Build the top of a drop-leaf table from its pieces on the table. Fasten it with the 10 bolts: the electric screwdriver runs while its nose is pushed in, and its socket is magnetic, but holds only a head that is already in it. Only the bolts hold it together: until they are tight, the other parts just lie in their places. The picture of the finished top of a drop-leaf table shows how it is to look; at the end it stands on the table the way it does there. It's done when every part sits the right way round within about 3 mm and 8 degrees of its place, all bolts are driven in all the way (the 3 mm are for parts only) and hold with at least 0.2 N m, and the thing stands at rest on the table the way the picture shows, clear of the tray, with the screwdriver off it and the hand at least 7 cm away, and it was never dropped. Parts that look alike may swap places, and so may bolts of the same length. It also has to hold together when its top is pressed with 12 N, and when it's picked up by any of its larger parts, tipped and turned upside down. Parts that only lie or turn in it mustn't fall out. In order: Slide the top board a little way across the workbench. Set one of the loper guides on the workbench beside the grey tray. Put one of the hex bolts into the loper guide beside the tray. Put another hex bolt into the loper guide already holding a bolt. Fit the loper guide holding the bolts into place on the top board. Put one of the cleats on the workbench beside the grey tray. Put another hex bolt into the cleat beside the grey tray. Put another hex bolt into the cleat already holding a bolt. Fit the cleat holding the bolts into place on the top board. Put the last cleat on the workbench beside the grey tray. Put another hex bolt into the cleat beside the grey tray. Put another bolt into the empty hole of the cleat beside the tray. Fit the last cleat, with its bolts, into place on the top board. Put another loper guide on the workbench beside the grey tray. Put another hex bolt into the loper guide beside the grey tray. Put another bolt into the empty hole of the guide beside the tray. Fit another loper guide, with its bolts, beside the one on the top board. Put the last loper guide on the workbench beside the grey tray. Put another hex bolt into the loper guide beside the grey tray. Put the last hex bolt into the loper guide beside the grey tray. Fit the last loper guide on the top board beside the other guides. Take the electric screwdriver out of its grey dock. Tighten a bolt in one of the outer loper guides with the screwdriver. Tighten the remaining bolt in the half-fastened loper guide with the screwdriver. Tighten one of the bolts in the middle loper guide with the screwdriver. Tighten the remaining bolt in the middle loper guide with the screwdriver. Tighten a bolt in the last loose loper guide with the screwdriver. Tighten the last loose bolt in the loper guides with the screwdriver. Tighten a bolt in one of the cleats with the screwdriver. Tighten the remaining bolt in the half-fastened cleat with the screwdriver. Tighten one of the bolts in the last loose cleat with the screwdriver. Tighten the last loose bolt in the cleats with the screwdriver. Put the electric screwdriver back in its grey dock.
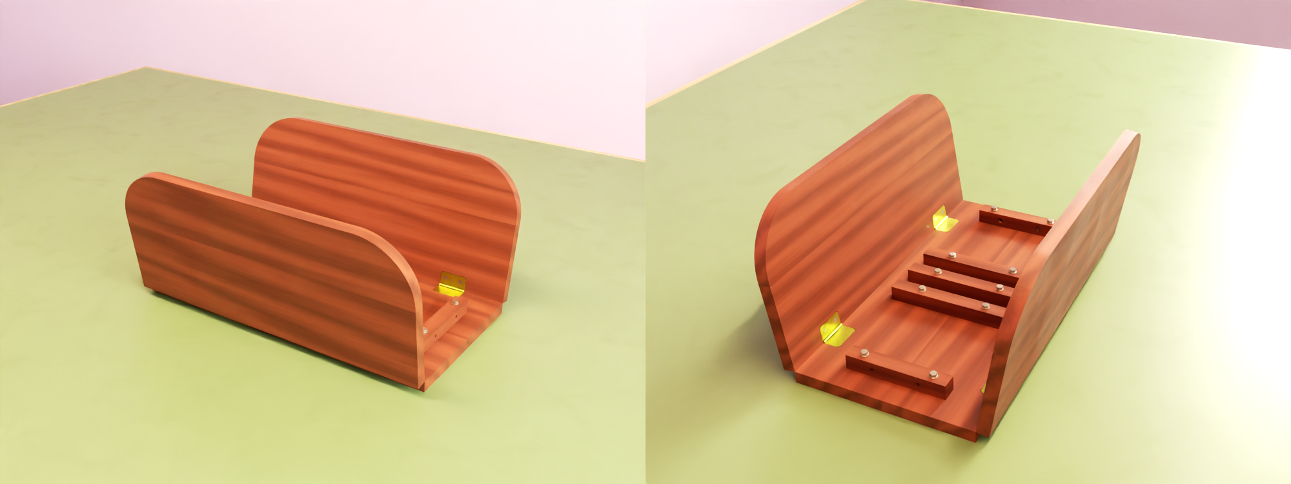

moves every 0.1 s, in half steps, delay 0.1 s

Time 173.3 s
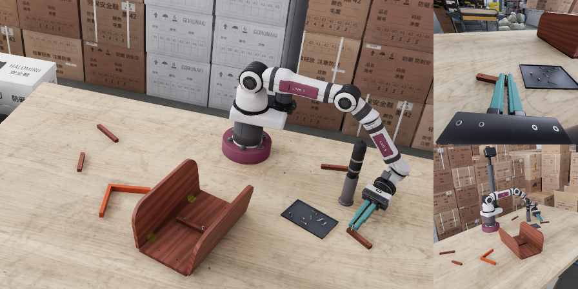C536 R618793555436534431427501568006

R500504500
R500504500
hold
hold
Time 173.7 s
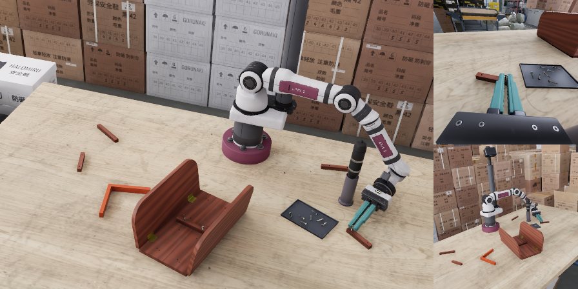C536 R618794555436534431427501568006

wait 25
R500500500500500500515
R500500500500500500507
hold
hold
hold
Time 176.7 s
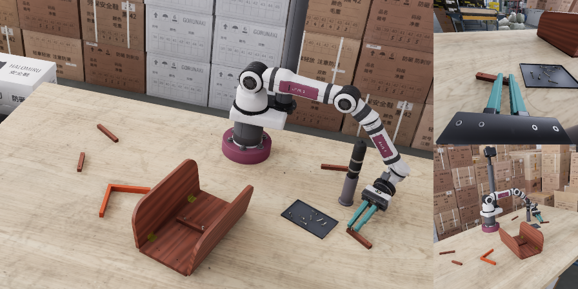C536 R618794555436534431427501568013

hold
R500498500
R500492500
R501486497
R503478494
R509470484505500497500
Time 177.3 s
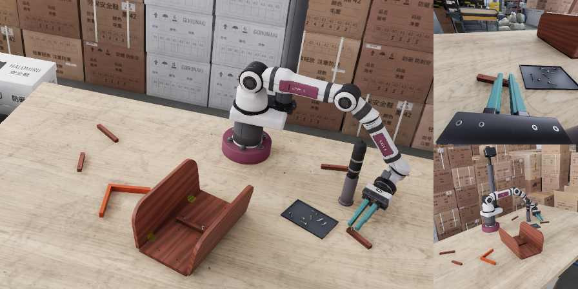C536 R619792554436534431427501568013

R517462468513500491500
R515464465524500481500
R501474477537500471500
R486486491545498465500
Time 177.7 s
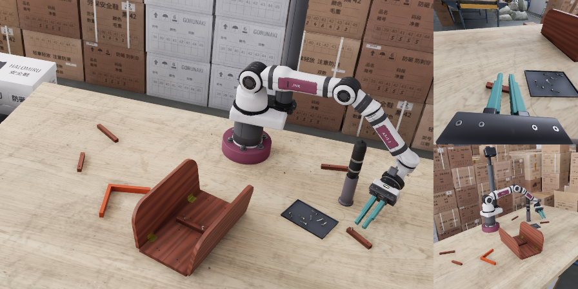C536 R621785549440548436427500568013

R477496503547498461500
R470502512547498461500
R467504518547498461500
R466506521547498461500
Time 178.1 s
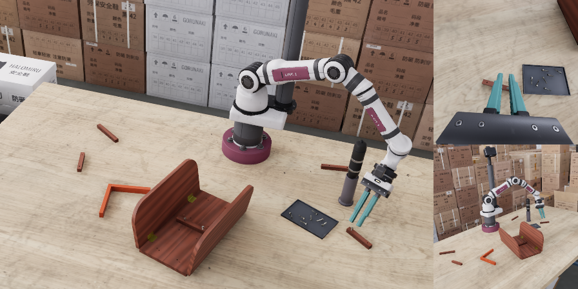C536 R616784550459580457425497566013

R466510525545496462500
R464512526544496463500
R465512528544498463500
R465514528543498466500
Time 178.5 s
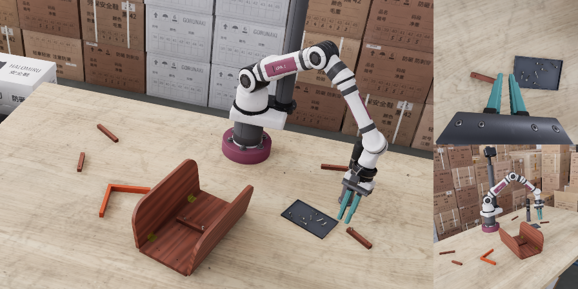C536 R609786555484597484422497563013

R465514528539496468500
R470514525536496469500
R477512524529498473500
R484508517522498481500
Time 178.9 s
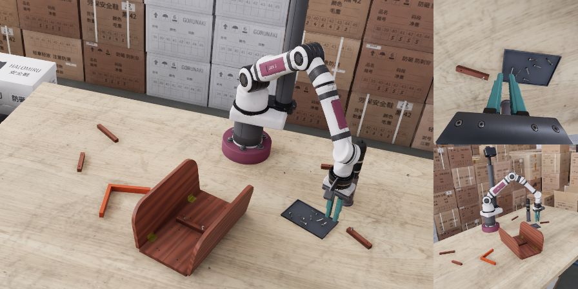C536 R603788560507599510421499561013

R489506513514498488500
R495504507508500494500
hold
R500500500
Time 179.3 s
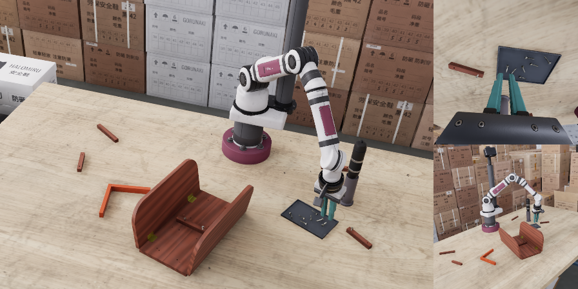C536 R601789563514597519420500560013

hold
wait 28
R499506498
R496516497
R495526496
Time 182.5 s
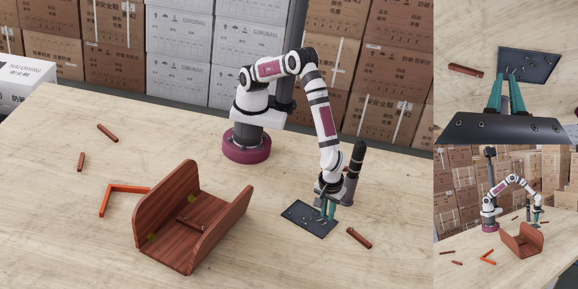C536 R601790563514597519420500560013

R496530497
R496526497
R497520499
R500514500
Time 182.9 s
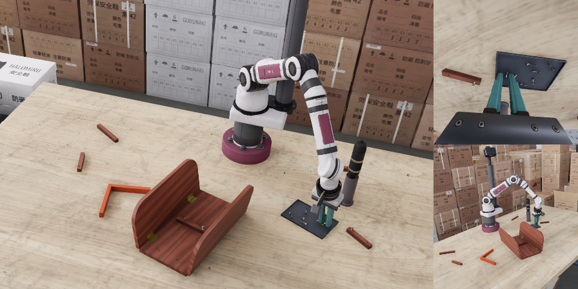C536 R600796562514597519420500560013

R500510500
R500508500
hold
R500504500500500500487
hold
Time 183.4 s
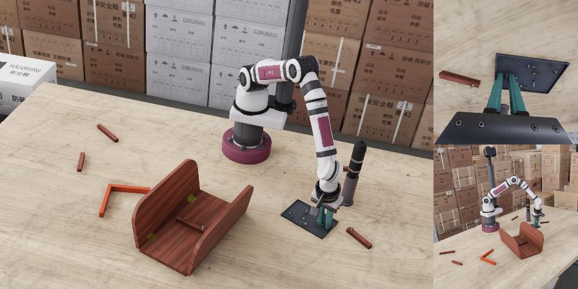C536 R600797562514597519420500560013

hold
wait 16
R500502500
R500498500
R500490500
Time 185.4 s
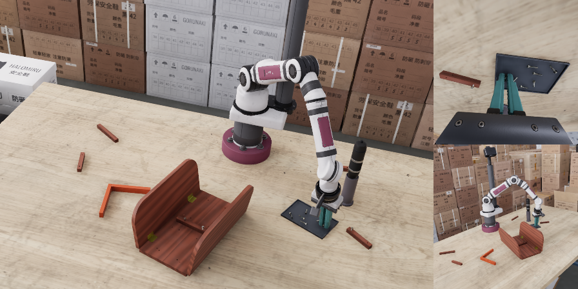C536 R600797562514597519420500560006

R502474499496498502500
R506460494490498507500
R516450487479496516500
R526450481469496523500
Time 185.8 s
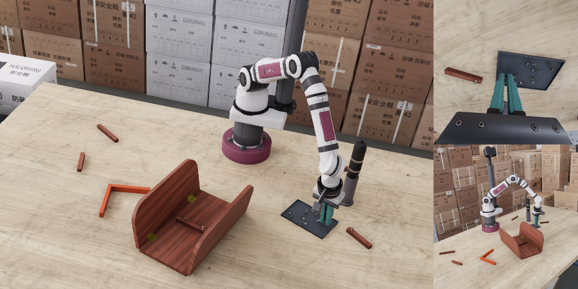C536 R600793561512598516420500560006

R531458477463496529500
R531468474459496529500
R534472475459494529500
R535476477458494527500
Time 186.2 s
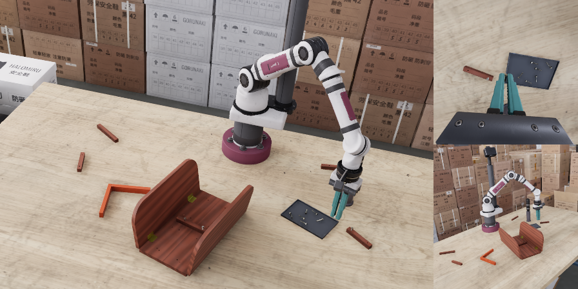C536 R606784557493599491418499557006

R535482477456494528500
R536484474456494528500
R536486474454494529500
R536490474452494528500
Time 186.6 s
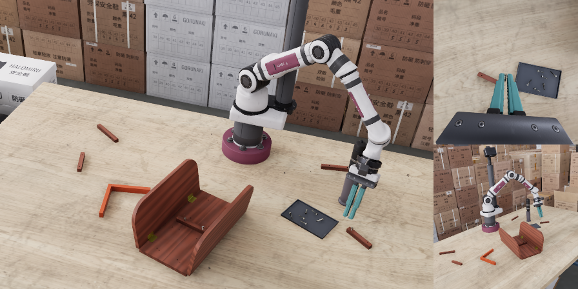C536 R613780552475589462416499554006

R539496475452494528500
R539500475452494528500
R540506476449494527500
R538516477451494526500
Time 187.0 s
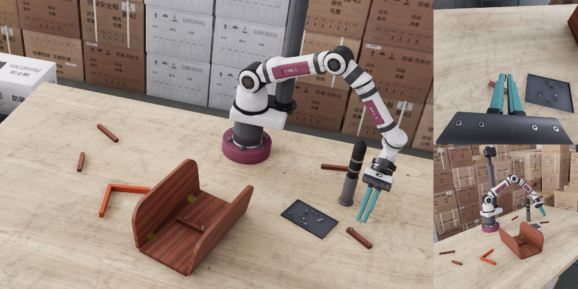C536 R621779546461565435414500551006

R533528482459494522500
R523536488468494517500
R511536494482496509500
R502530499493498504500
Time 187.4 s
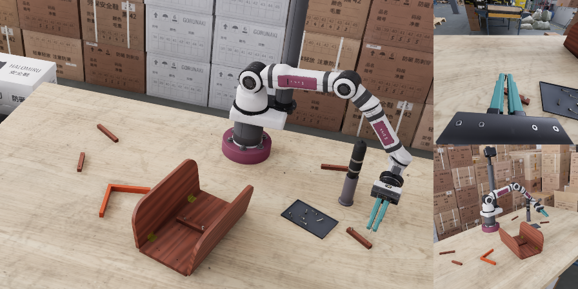C536 R628783542456537418412501548006

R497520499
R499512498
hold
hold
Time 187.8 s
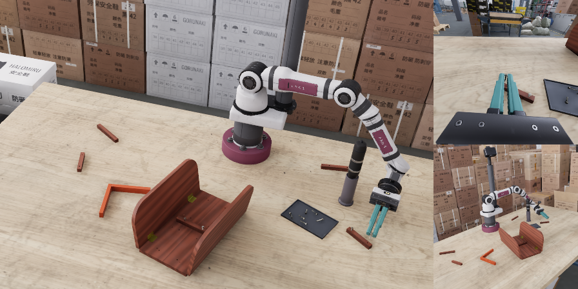C536 R628788542456533416412501547006

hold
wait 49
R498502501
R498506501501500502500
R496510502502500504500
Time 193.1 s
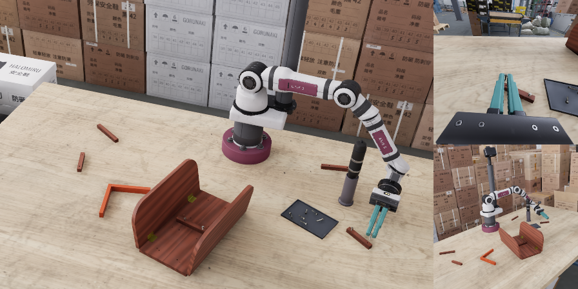C536 R628788542456534417412501547006

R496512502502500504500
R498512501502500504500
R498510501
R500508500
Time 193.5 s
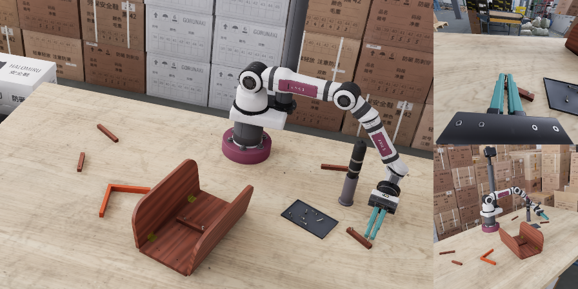C536 R627790542455533417412498547006

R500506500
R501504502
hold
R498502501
